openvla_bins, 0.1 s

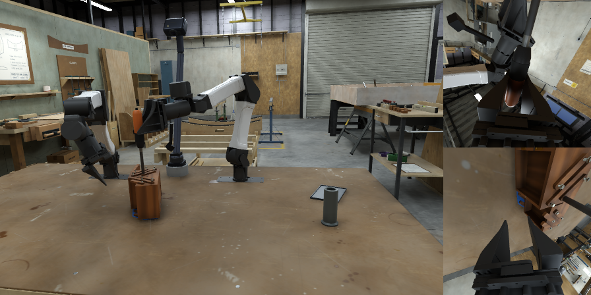R -358 102 1006, 49 87 8, 84 -50 23, 40. L -270 -50 1012, -77 26 -59, 63 16 -76, 29. Camera 419, -3 -98 -21

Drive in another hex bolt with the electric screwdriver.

128 128 128 128 128 128 137 128 128 128 128 128 128 66
